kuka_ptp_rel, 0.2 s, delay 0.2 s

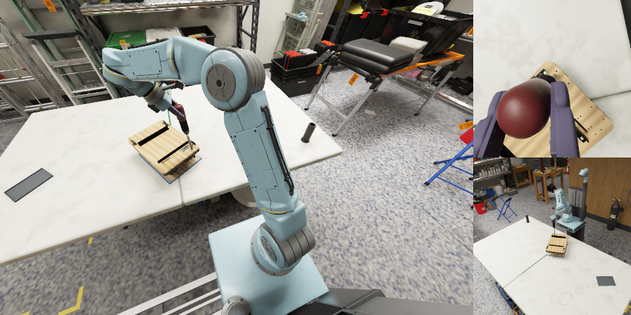R joints -10 32 36 77 -83 127 -85, 518 190 296, -4 -51 -86, -100 7 1, 34. Torso joints 419. Base. Camera 11 159 640, 59 -21 -78, -34 -94 0

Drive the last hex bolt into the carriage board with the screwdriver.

GRIP(25.8)
